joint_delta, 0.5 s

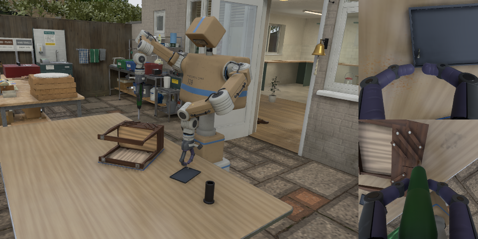R joints 128 23 -117 108 -68 28 -53, 377 -200 313, 1 0 -100, -70 -71 -1, 22, tips 0 -19 145, 0 19 146. L joints 69 29 -103 101 -70 -24 0, 308 211 23, 0 0 -100, 94 33 0, 11, tips 0 14 130, 0 -13 130. Torso joints 551. Base. Camera 1124 1257 654, -56 -78 -28, -82 57 4

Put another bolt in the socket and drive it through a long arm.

R505499502498496508498485t500526487i500461478 L500500500501500499501500t500501500i500500500 B500500500
